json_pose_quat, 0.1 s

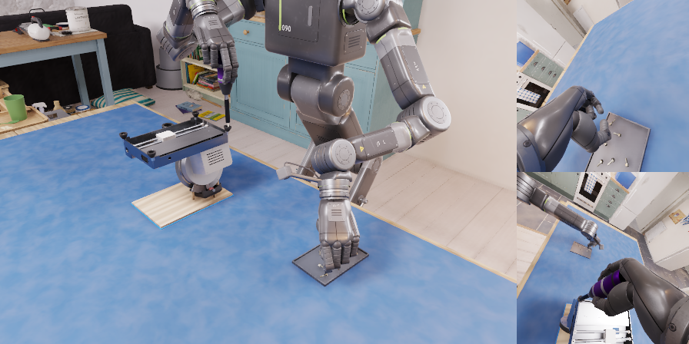R 422 79 337, -6 1 -100, 34 94 -1, 28, tips 17 27 124, 23 70 125, 5 70 125, -10 43 56, -22 42 51. L 495 464 36, 2 3 -100, -70 -71 -4, 4, tips 17 -33 106, 18 -61 108, 6 -43 74, -10 -40 66, -21 -39 60. Base. Camera 1058 834 621, -62 -62 -49, -71 70 0
{"right": {"position": [0.422, 0.079, 0.337], "rotation": [0.028, -0.170, -0.985, 0.001], "gripper": 0.028, "thumb": [0.017, 0.027, 0.124], "index": [0.023, 0.070, 0.125], "middle": [0.005, 0.070, 0.125], "ring": [-0.010, 0.043, 0.056], "little": [-0.022, 0.042, 0.051]}, "left": {"position": [0.495, 0.464, 0.036], "rotation": [0.017, -0.925, 0.380, -0.006], "gripper": 0.004, "thumb": [0.017, -0.033, 0.106], "index": [0.018, -0.061, 0.108], "middle": [0.006, -0.043, 0.074], "ring": [-0.010, -0.040, 0.066], "little": [-0.021, -0.039, 0.060]}, "base": [0.000, 0.000, 0.000]}

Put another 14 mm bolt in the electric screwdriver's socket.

{"right": {"position": [0.421, 0.078, 0.336], "gripper": 0.013, "thumb": [0.019, 0.059, 0.112], "index": [0.022, 0.055, 0.121], "middle": [0.005, 0.054, 0.119], "little": [-0.021, 0.041, 0.051]}, "left": {"thumb": [0.017, -0.034, 0.106], "index": [0.018, -0.060, 0.108], "little": [-0.021, -0.039, 0.059]}}
